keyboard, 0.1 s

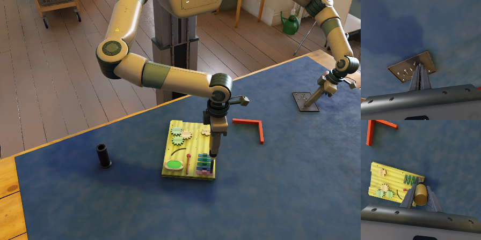R 117 793 690, 1 100 0, 4 0 -100, 34. L 630 958 1110, -34 93 10, -28 0 -96, 2. Base. Camera 1736, 0 69 72, 100 0 0

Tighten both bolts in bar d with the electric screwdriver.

R> f2 x34 L> x2
